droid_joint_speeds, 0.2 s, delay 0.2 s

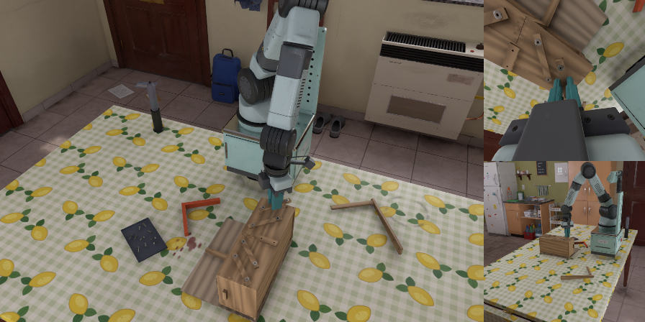R joints -55 27 -30 134 32 26 43, 294 136 949, 0 0 -100, -70 -71 0, 12. Camera 1009 379 1735, -69 -33 -64, -42 91 -2

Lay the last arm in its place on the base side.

[0.10, 0.03, 0.08, 0.02, 0.08, -0.06, -0.08, 0.92]
